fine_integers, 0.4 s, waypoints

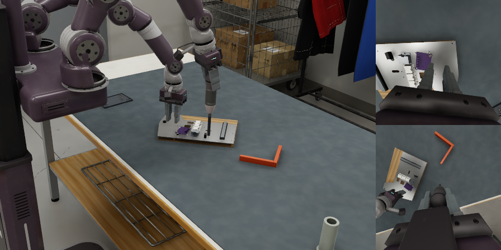R 465 -268 302, 26 -5 -97, -19 -98 0, 36. L 487 -15 69, 0 1 -100, -51 86 1, 25. Base. Camera -432 -1317 845, 54 71 -45, 80 -60 2
46516,-26819,30212,30769,-3015,4070,3559,48672,-1524,6900,-8352,30285,132,2526,0,0,0

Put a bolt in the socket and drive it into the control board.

46473,-26600,30398,30739,-3005,4074,2673,48661,-1334,6914,-8357,30290,87,2526,-71,-3585,-2
